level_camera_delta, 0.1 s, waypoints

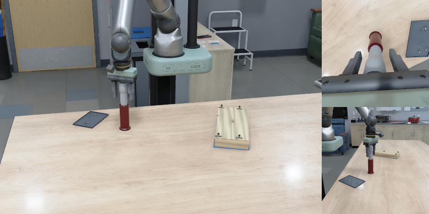R -153 624 1573, 1 100 1, -94 0 33, 60. Base. Camera 771, 0 39 92, 100 0 0

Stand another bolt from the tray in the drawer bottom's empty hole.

R501499500500500501500 B500501500
